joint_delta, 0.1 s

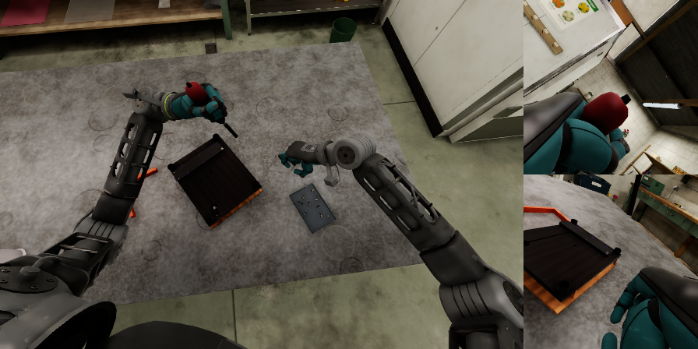R joints 55 26 -71 88 82 -57 -22, 488 40 108, -16 8 -98, 24 97 4, 5, tips 18 32 107, 18 62 108, 7 43 74, -10 40 66. L joints 5 26 8 104 133 -79 10, 418 207 367, -52 -84 17, -84 46 -31, 0, tips 35 -61 104, 20 -36 71, 5 -35 70, -9 -32 64. Torso joints 361. Base. Camera 211 22 739, 33 14 -93, 40 -92 0

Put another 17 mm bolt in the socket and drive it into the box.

R491521507494543476370499t500500500i500500501m500500500r500500499 L501501500500499499499500t499498499i502489486m501491488r499490491 B500500500
